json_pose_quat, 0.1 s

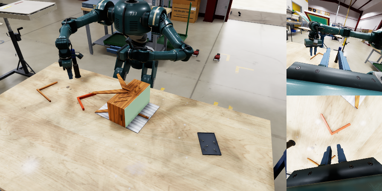R 597 -133 201, 0 0 -100, 77 64 0, 18. L 458 82 365, 0 -100 -1, -100 0 0, 26. Base. Camera 1358 706 860, -72 -33 -61, -42 91 1
{"right": {"position": [0.597, -0.133, 0.201], "rotation": [0.002, -0.424, -0.906, -0.001], "gripper": 0.018}, "left": {"position": [0.458, 0.082, 0.365], "rotation": [0.498, 0.500, -0.502, 0.499], "gripper": 0.026}, "base": [0.000, 0.000, 0.000]}

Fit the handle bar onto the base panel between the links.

{"right": {"position": [0.598, -0.133, 0.200]}, "base": [-0.002, -0.020, 0.000]}
